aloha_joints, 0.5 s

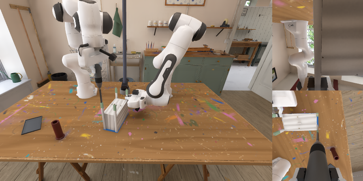R joints 36 -9 -4 119 -1 69 -41, 496 -88 395, 1 1 -100, 96 -29 1, 35. L joints -30 27 49 151 84 65 12, 333 48 144, -27 -96 -9, 96 -27 0, 8. Camera 1107 108 591, -89 0 -45, -1 100 1
[-0.529, 0.479, 0.852, 2.633, 1.473, 1.136, 0.203, 0.10, 0.631, -0.150, -0.070, 2.080, -0.012, 1.198, -0.709, 0.44]

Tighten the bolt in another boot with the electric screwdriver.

[-0.528, 0.481, 0.851, 2.633, 1.474, 1.133, 0.200, 0.00, 0.634, -0.137, -0.061, 1.996, -0.010, 1.269, -0.700, 0.00]
